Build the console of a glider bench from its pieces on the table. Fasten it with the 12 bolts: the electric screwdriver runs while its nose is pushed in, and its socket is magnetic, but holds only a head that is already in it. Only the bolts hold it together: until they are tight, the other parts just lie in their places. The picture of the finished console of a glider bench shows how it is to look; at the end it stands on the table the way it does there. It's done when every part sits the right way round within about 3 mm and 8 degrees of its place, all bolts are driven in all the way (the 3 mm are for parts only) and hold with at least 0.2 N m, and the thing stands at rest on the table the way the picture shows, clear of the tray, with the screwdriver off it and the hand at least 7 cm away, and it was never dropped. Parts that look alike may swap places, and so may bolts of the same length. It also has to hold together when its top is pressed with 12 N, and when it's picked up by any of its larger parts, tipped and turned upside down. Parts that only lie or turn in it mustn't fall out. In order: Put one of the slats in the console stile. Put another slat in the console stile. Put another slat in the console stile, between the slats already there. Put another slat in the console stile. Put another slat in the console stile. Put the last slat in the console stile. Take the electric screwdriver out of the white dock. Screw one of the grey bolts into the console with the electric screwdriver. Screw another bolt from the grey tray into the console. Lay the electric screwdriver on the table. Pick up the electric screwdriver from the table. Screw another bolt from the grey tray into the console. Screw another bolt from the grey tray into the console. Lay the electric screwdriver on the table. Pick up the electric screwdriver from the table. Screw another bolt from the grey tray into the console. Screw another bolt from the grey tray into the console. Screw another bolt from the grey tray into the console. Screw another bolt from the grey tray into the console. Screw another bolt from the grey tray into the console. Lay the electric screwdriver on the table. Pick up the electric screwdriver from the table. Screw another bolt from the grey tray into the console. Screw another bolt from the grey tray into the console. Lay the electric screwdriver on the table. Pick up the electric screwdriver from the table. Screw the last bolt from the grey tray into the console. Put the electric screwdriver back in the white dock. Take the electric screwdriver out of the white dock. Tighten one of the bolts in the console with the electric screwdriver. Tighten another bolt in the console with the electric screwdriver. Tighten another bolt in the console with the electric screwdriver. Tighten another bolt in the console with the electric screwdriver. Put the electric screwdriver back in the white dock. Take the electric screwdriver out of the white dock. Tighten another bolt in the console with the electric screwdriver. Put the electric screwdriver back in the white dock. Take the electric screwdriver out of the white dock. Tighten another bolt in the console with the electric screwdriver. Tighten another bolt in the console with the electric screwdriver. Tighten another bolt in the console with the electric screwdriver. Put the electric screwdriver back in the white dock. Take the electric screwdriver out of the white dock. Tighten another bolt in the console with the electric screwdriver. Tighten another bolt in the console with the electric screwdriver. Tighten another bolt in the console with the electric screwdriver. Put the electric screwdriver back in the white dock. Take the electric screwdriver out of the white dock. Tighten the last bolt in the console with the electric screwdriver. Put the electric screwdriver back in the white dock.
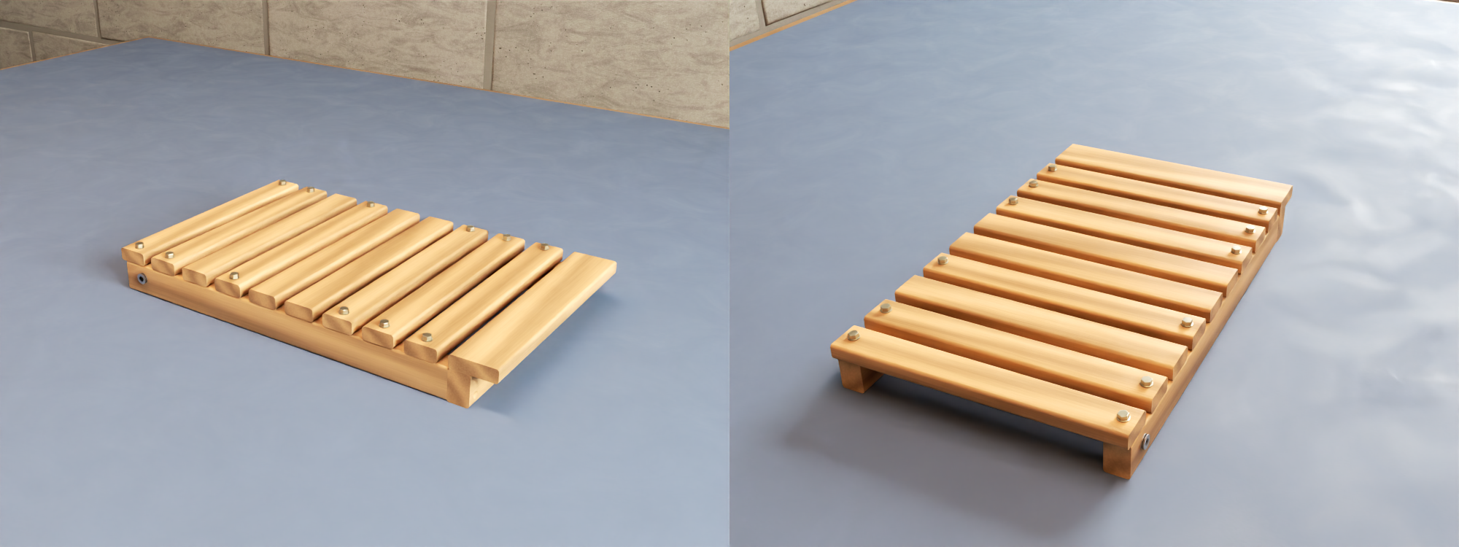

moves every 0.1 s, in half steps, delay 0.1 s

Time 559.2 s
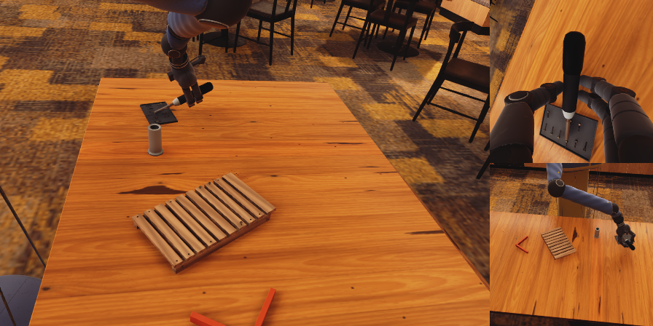C536 R468659569513585551553537424023t500476676i515521677m485521678e492539432

hold
hold
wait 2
R495496498
R491496495
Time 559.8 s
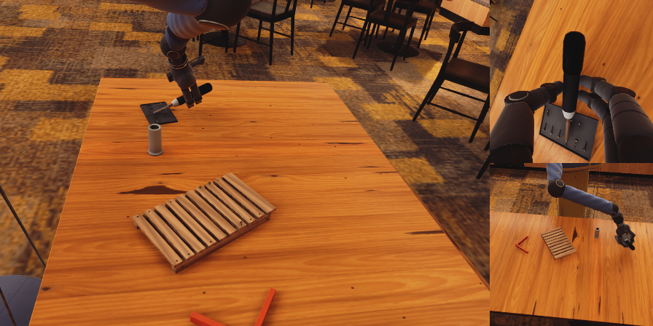C536 R468660569513585551553537424023t500476676i515521677m485521678e492539432

R491500495
R493502499
R496500500
R496496500
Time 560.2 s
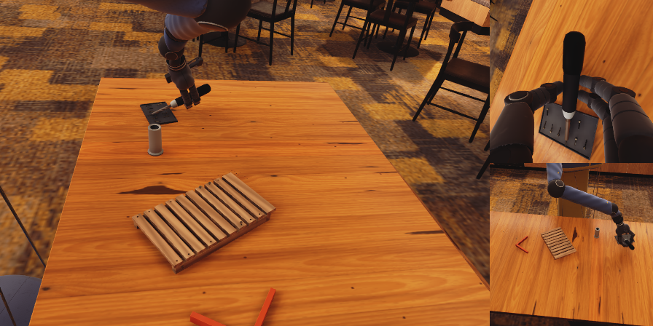C536 R467660568513585551553537424023t500476676i515522677m485521678e492540431

R495496498
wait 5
R498496501
R503494503
R514492507504498500500
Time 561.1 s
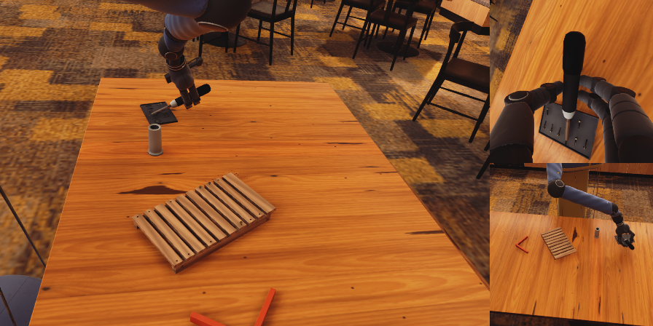C536 R467660568513585551553537424023t500476676i515522677m485521678e492540431

R524490511508496503500i500485495
R526492511511494506500
R520490507513494505500
R512490502510496504500i500484494
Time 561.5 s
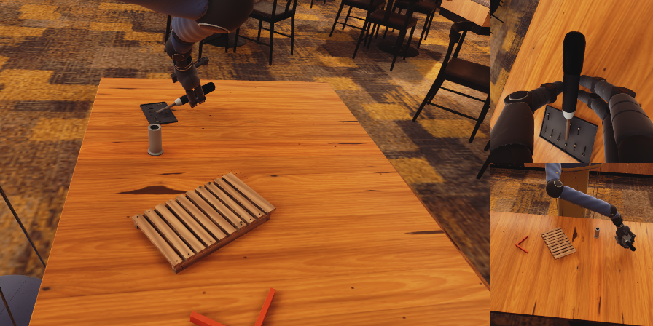C536 R472659571509582556554543428023t500476676i515522678m485521678e494541426

R503492501m500481492
hold
hold
hold
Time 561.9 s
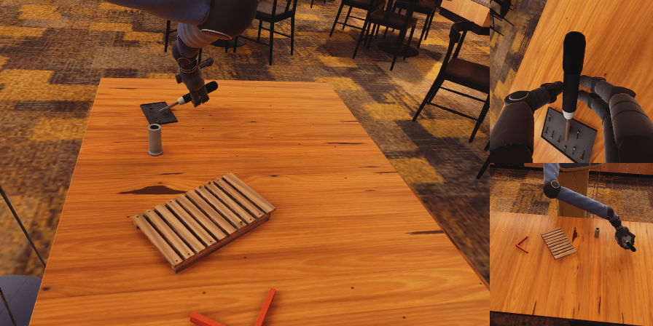C536 R473658571507580559554547430023t500476676i515522678m485521678e494541425

hold
hold
hold
hold
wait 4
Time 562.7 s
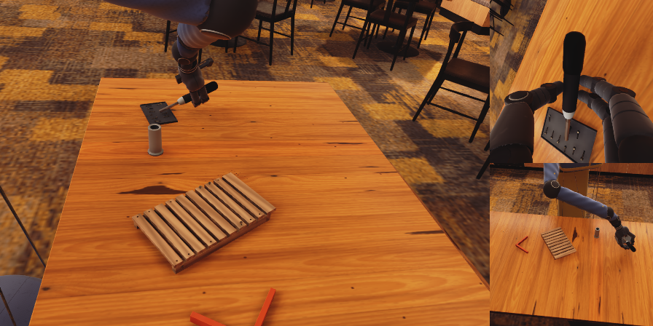C536 R473658571507580559554547430023t500476676i515522678m485521678e494541424

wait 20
R496496500
R487494495
R478494490502500499500
R476500489
R476506490
